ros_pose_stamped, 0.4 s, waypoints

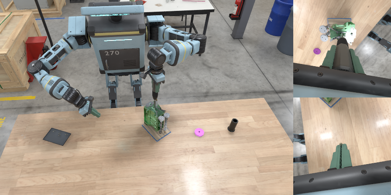R 478 -148 170, 5 59 -81, 100 -2 4, 2. L 474 196 360, 0 0 -100, -94 -34 0, 31. Base. Camera 1338 77 1191, -69 6 -72, 9 100 0
right_pose: {position: {x: 0.4779, y: -0.1480, z: 0.1695}, orientation: {x: -0.675, y: -0.670, z: -0.236, w: 0.202}}
right_gripper: {position: 0.0017}
left_pose: {position: {x: 0.4740, y: 0.1964, z: 0.3603}, orientation: {x: 0.819, y: -0.574, z: -0.001, w: 0.000}}
left_gripper: {position: 0.0307}
base: {forward: 0.0000, left: 0.0000, turn_left: 0.000}

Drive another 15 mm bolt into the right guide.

right_pose: {position: {x: 0.4622, y: -0.0656, z: 0.2100}, orientation: {x: -0.687, y: -0.603, z: -0.310, w: 0.260}}
right_gripper: {position: 0.0000}
left_pose: {position: {x: 0.4742, y: 0.1965, z: 0.3594}, orientation: {x: 0.819, y: -0.574, z: 0.000, w: 0.000}}
left_gripper: {position: 0.0000}
base: {forward: -0.0001, left: 0.0000, turn_left: 0.000}
